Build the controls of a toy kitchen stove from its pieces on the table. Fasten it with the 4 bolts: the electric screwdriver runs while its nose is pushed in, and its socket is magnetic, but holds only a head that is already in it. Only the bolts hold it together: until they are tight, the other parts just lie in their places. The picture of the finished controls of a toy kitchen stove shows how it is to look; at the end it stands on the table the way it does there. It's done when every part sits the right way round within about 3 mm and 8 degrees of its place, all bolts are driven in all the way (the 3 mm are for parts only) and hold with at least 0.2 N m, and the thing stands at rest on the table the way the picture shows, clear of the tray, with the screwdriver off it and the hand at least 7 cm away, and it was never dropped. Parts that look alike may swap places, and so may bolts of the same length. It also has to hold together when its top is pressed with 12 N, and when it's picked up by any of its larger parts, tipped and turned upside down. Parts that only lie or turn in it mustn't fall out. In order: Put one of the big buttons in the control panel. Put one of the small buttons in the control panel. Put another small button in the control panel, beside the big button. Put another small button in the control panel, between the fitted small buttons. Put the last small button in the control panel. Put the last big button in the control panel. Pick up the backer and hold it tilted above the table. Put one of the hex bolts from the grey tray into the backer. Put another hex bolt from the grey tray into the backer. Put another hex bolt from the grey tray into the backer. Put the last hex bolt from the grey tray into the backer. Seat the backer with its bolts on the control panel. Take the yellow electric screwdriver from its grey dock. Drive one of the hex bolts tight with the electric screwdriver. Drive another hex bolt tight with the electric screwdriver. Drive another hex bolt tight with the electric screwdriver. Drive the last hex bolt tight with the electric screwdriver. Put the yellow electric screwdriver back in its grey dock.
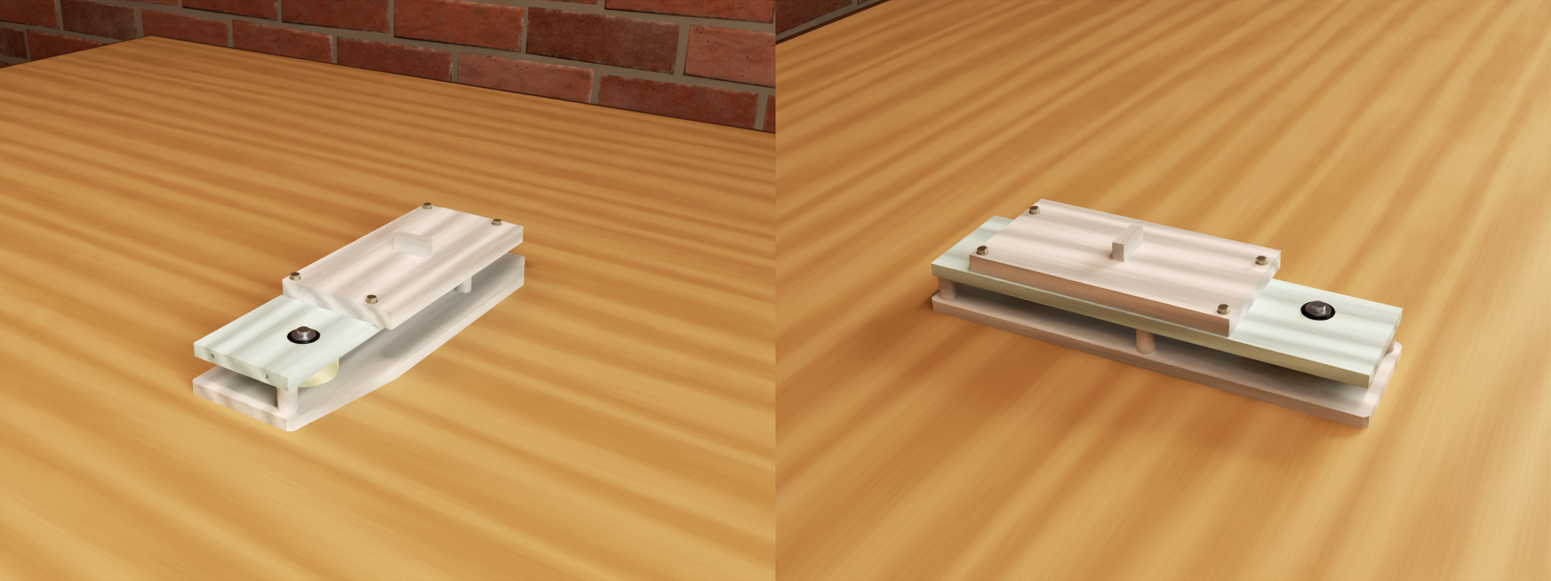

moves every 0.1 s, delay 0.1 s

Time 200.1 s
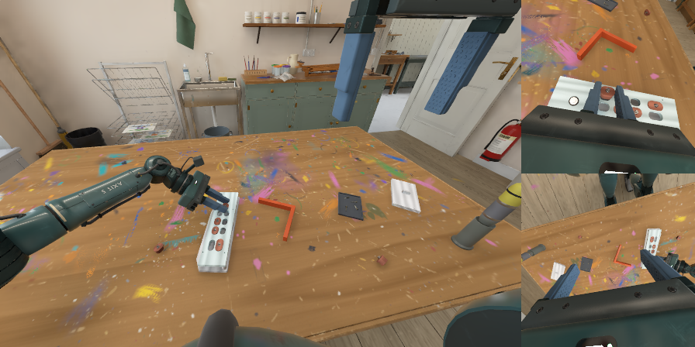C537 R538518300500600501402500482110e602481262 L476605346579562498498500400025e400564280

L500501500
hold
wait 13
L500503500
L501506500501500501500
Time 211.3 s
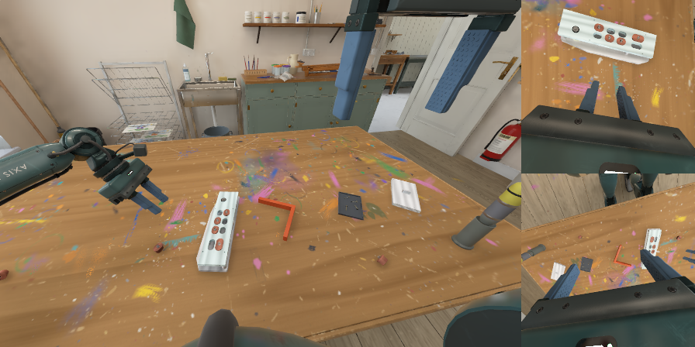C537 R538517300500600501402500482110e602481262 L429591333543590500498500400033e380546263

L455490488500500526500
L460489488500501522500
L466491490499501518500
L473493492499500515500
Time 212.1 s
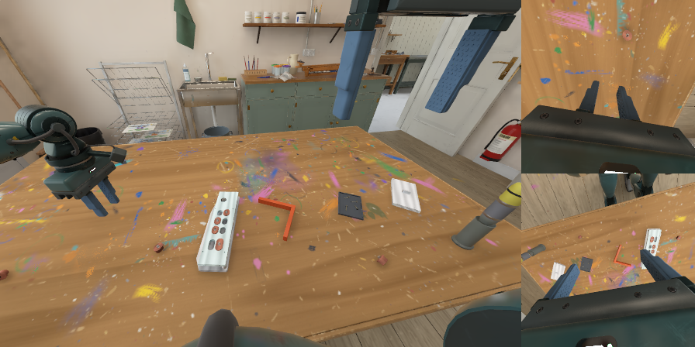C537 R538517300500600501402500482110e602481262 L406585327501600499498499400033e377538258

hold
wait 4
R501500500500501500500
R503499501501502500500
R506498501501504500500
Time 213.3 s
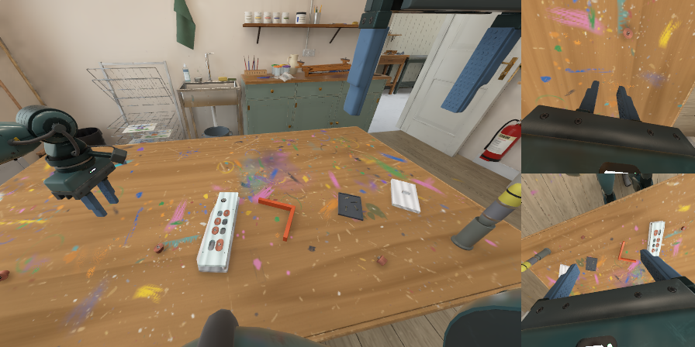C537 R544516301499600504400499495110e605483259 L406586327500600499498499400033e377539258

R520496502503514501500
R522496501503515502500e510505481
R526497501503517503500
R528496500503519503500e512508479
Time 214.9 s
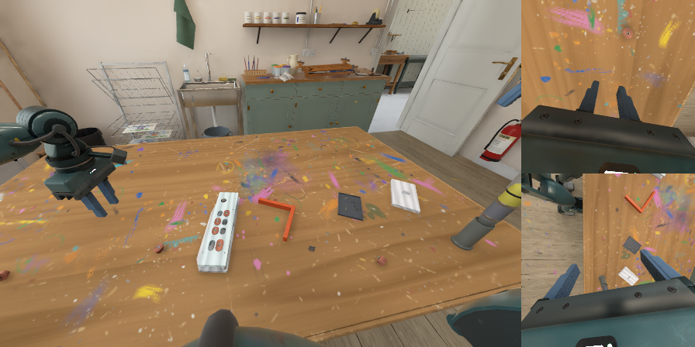C537 R591524297476596517461474588110e629512230 L406586327500600499498499400033e377539258

R515522499494517510500e511532499
R511522501493516510500e510531503
R507523503492515509500e509530507
R503524504491514508500e508530510
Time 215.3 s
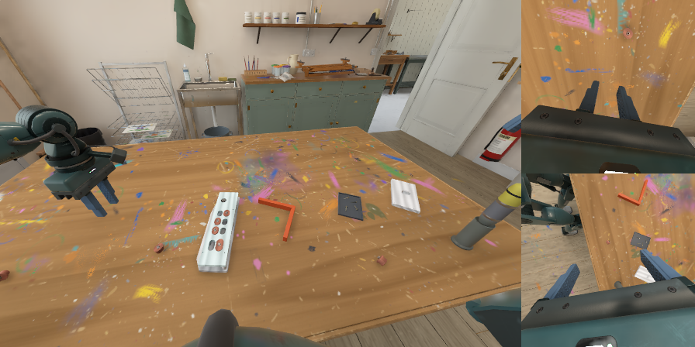C537 R595532297467593516484478596110e632522230 L406586327500600499498499400033e377539258

R499522506491513507500e507528513
R496520507491512506500e505526516
R494519508491510505500e504523518
R492518509491509504500e503521521
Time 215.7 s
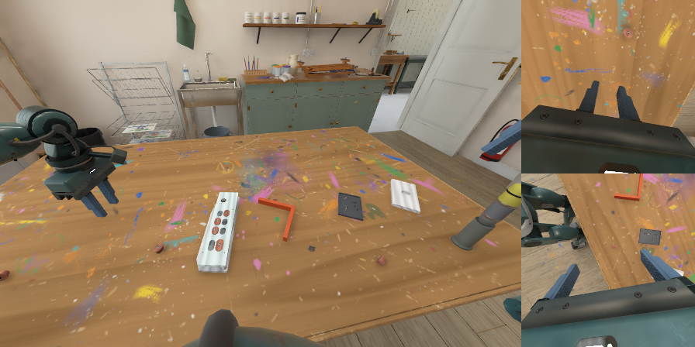C537 R594542299459591510506492600110e635536236 L406586327500600499498499400033e377538258

R489515510491509502500e502516521
R488514509491509500500e500513522 Le500498500
R487511509491508499500e500509523
R488509509492507498500
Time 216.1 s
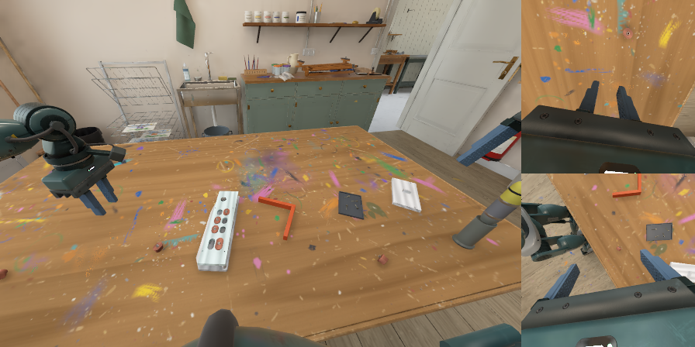C537 R589546303458591503518505598110e635540246 L406584327500600499498499400033e377536258

R488508508493507496500e498503522
R488506508494508495500 Le500499500
R489504507495508494500
R491503507495508493500
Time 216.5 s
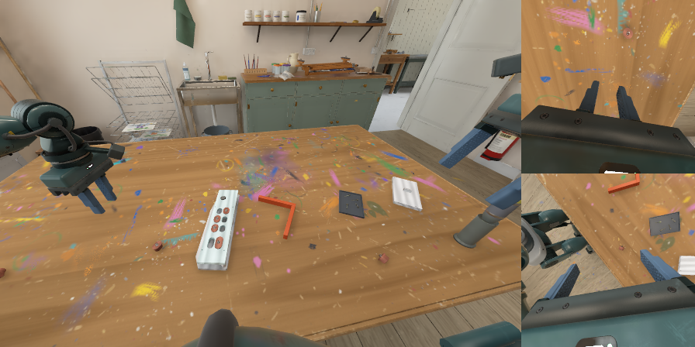C537 R585549307465594499530512595110e634539253 L406584327500600499498499400033e377536258

R492502506495509492500
R493500505496509492500e497493516
R495500504497509492500e497489511
R497500504498509492500e498488508 Le500501500
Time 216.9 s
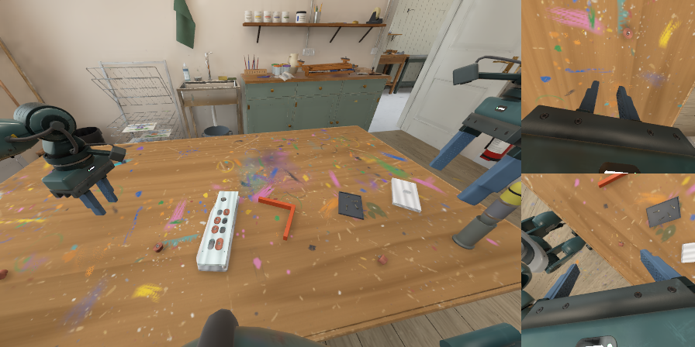C537 R582551309475597497543514589110e633539260 L406586327500600499498499400033e377537258

R498500504498509492500e497489507
R499498503499509492500e497489506
R501497502500508493500e497489504 Le500502500
R502497502500508493500e497490503
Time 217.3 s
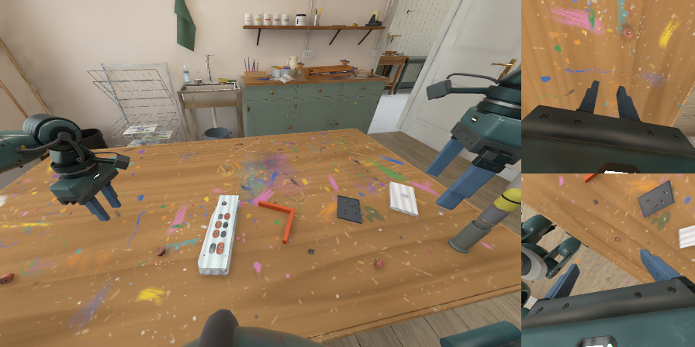C537 R581555310486599498556510582110e632539263 L406591327500600499498499400033e377542258

R502498502500508493500e497490502
R502498502500508494500e497490500 Le500501500
R503497501500507495500e497491499
R503497501501506495500e496493499
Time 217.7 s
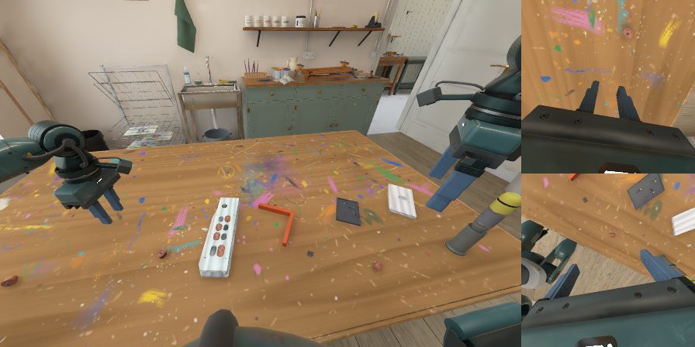C537 R582556311494600499565504576110e632537264 L406593327500600499498499400033e377545258

R502497500501505496500 Le500500500
R503495500500505496500e496492498
R502495500501504497500 Le500494500
R502501500500503498500e497501499
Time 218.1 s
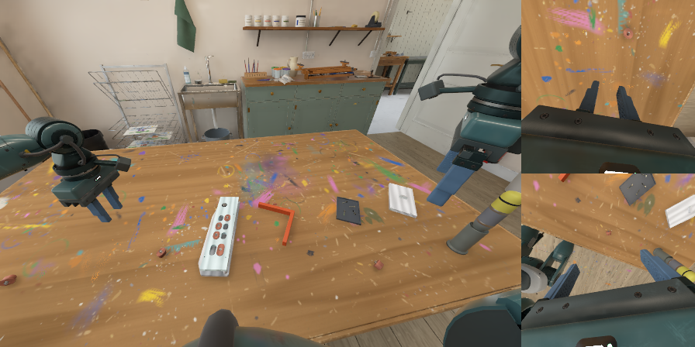C537 R583553311499600500570500571110e631532264 L406591327500600499498499400033e377544258

Le500495500
Re497503499
Le500496500
Re497504500
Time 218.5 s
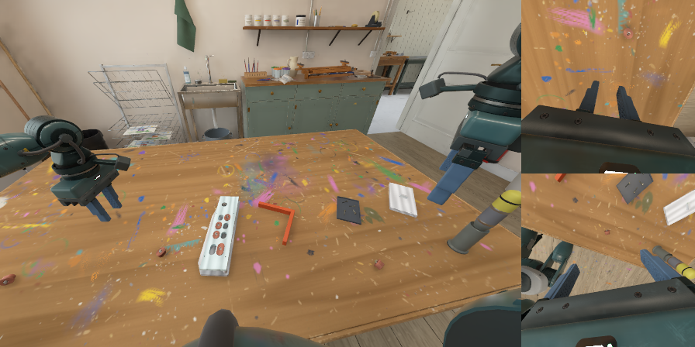C537 R583553311500600500571500570110e631531264 L406591327500600499498499400033e377543258

Le500495500
Re498503500
hold
R500501500500500500460
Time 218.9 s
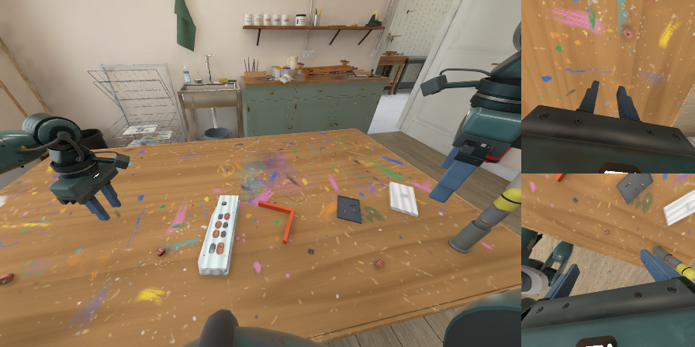C537 R583551311500600500571500570110e631529264 L406589327500600499498499400033e377542258

R499503500500500500460
R499511499500500500460
R500521500500500500460
R501530500500500500460
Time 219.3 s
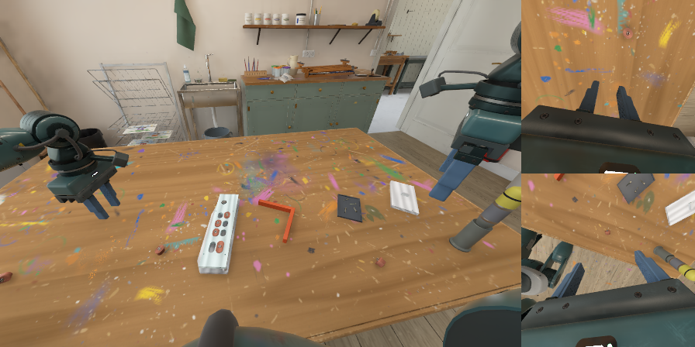C537 R583553311500600500571500570087e631530264 L406588327500600499498499400033e377542258

R501539500500500500468
R501546499
R500549499
R500550500
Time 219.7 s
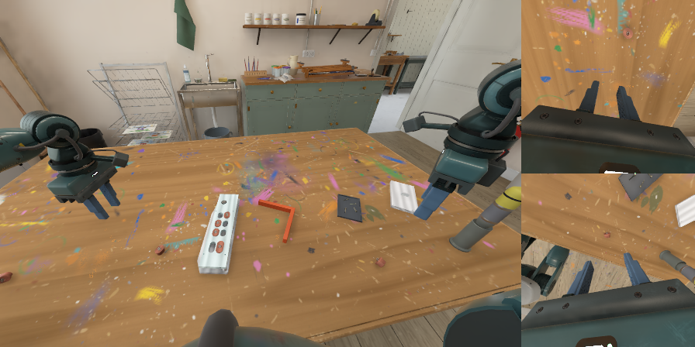C537 R583573311500600500571500570051e633541260 L406588327500600499498499400033e377542258

R499550500
R499549500e502507491
R499544500
R501538499
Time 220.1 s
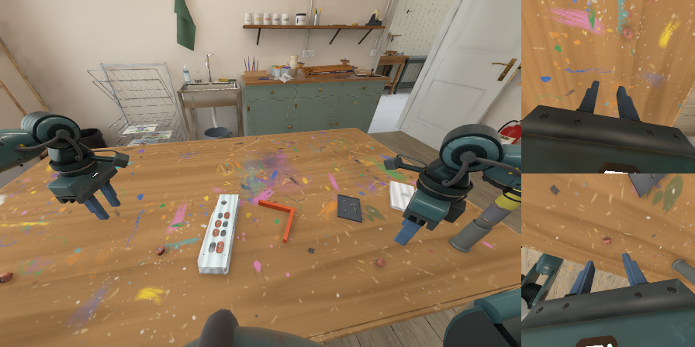C537 R583594311501600500571500570051e634546256 L406589327500600499498499400033e377542258

R501531499
R500524499
R500516500
R500511501
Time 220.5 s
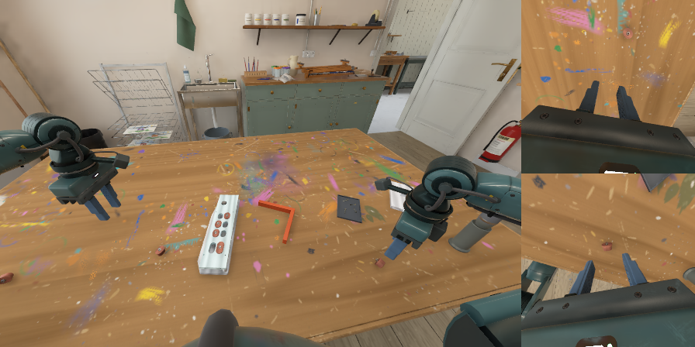C537 R583605310501600500571499571051e634546255 L406589327500600499498499400033e377542258

R500506501
hold
hold
hold
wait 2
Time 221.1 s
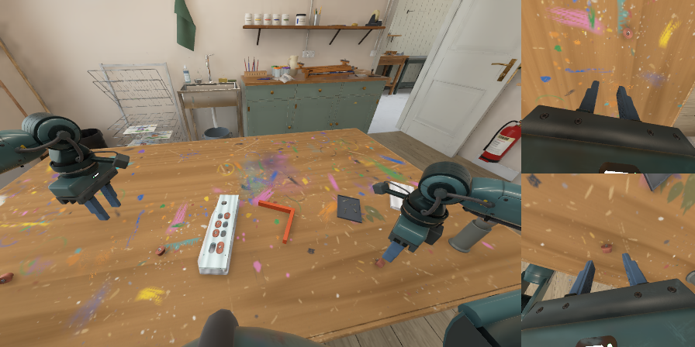C537 R583606311501600500571499570051e634546256 L406589327500600499498499400033e377542258

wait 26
R500501500499501499490
R499503501497502497500
R498506502494502495500
R497509503490503492500
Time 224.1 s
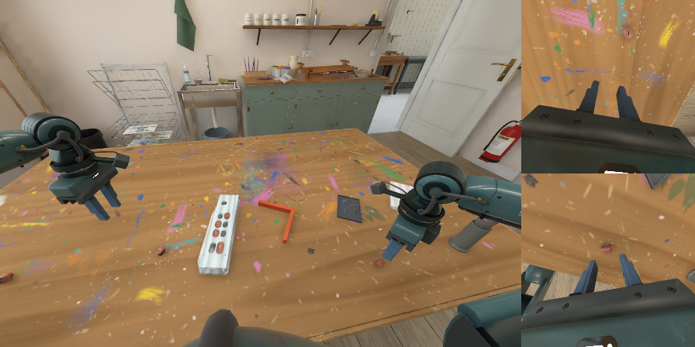C537 R583608311504600496572500569041e633543261 L406589327500600499498499400033e377542258

R496511504488504490500e484478546
R495512504487504489500
R495513502488504489500e479493542
R498513502489503490500e480501535
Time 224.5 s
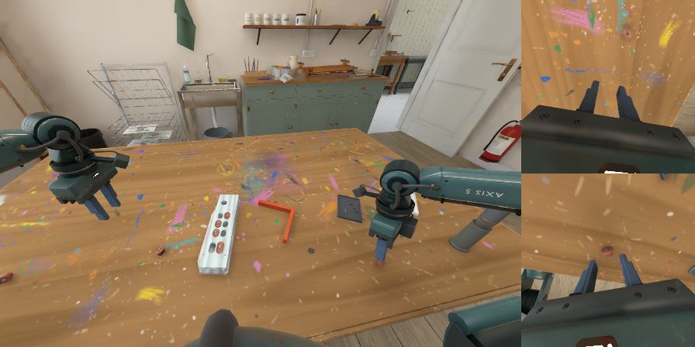C537 R581612312519596478576500565041e625535279 L406589327500600499498499400033e377542258

R499515501491503491500e484507528
R499515501494502494500
R500516499496501497500
R501515499
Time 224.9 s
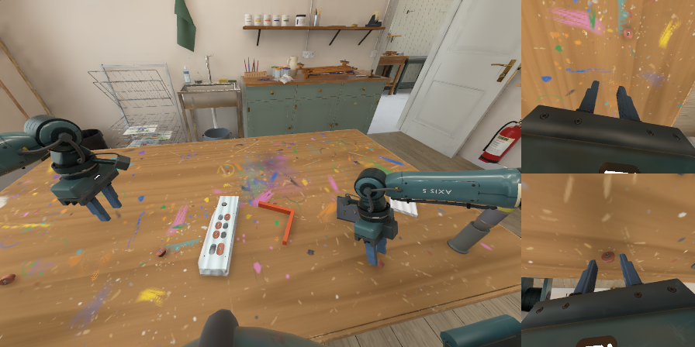C537 R581621313527591467578499562041e620539289 L406591327500600499498499400033e377543258

R501510499
R501507500
R501505500
hold
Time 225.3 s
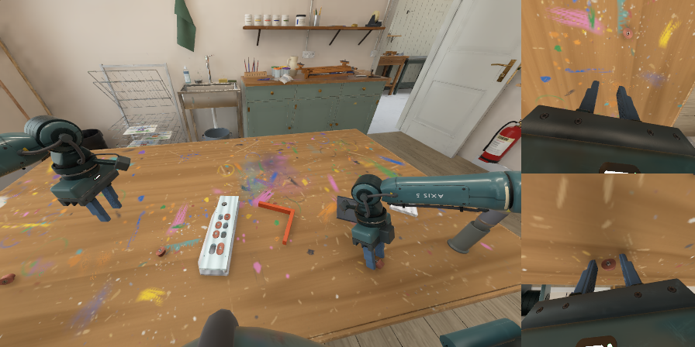C537 R581624312527591467578500562041e619540289 L406590327500600499498499400033e377543258

hold
hold
hold
hold
hold
R499501500
hold
R500501500
R500500500
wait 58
R499499500500500500460
